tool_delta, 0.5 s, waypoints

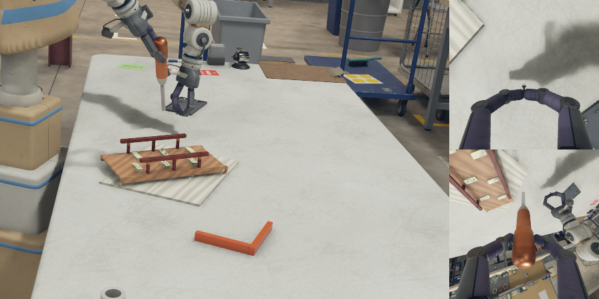R -118 447 1787, 51 75 42, -24 -35 91, 29, tips 0 -24 145, 0 22 146. L -67 693 2039, -14 98 -10, -51 1 86, 0, tips 0 7 128, 0 -7 129. Base. Camera 739, 3 36 93, 100 -9 0

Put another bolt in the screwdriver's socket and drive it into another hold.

R514561562480485520486t500524490i500467485 L505507497528551401500t500494496i500511493 B500500500
